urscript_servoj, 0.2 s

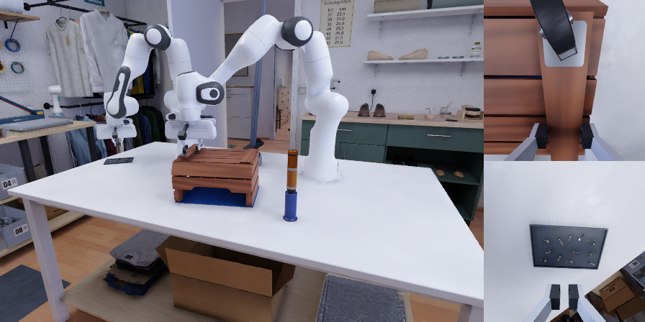R joints -7 6 -57 158 17 19 59, 203 -722 100, 1 0 -100, 64 -77 1, 9. L joints 54 17 -3 119 1 45 64, 424 -97 190, 0 0 -100, 23 -97 -1, 36. Camera 1372 523 468, -88 -38 -29, -39 92 -1
servoj([-0.1289, 0.1120, -1.0010, 2.7539, 0.2994, 0.3374, 1.0362]) # right
rq_move(226) # right
servoj([0.9497, 0.2912, -0.0528, 2.0746, 0.0232, 0.7816, 1.1216]) # left
rq_move(139) # left

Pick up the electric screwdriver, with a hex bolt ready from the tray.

servoj([-0.3136, 0.2387, -0.7832, 2.7112, 0.5725, 0.3033, 0.8565]) # right
rq_move(224) # right
servoj([0.9500, 0.2913, -0.0530, 2.0742, 0.0223, 0.7823, 1.1225]) # left
rq_move(251) # left
